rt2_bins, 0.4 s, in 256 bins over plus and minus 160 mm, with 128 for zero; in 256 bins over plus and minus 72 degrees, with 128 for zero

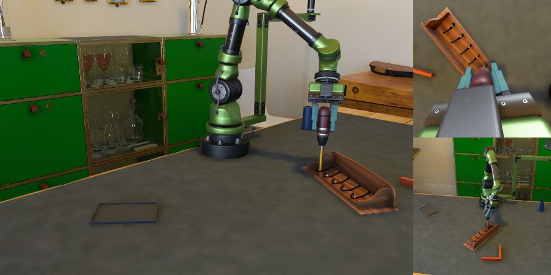R 353 33 151, 20 -32 -93, -86 -52 0, 38. Camera 920 -933 443, -71 65 -29, 68 74 0

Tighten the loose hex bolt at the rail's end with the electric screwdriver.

0 128 128 135 128 128 128 255
